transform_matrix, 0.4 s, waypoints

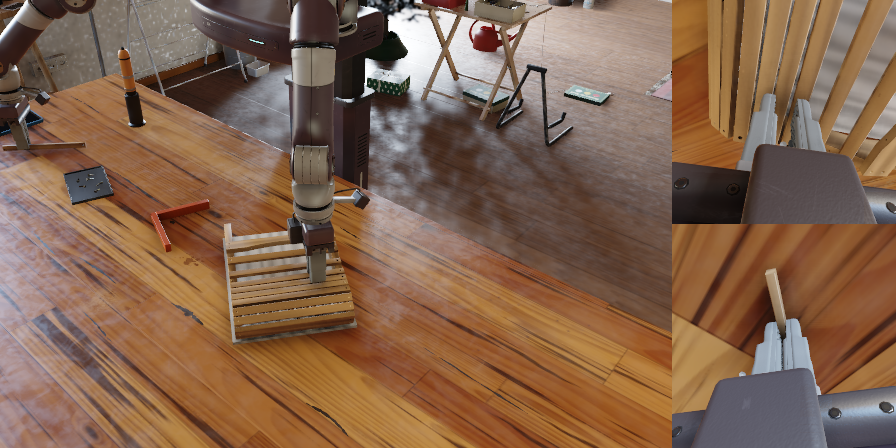R 477 -519 24, 2 0 -100, -67 -75 -1, 6. L 387 464 85, 0 2 -100, -56 -83 -1, 17. Base. Camera 1026 1089 825, -60 -55 -58, -67 74 0
right matrix: 0.747 -0.665 0.017 0.477 -0.665 -0.747 0.004 -0.519 0.010 -0.014 -1.000 0.024; gripper: 0.006
left matrix: 0.826 -0.563 -0.004 0.387 -0.563 -0.826 0.015 0.464 -0.012 -0.010 -1.000 0.085; gripper: 0.017
base: 0.000 0.000 0.000

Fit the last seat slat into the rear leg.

right matrix: 0.490 -0.872 0.011 0.462 -0.867 -0.486 0.108 -0.450 -0.089 -0.062 -0.994 0.059; gripper: 0.000
left matrix: 0.993 -0.121 -0.001 0.398 -0.120 -0.987 -0.108 0.410 0.012 0.107 -0.994 0.110; gripper: 0.021
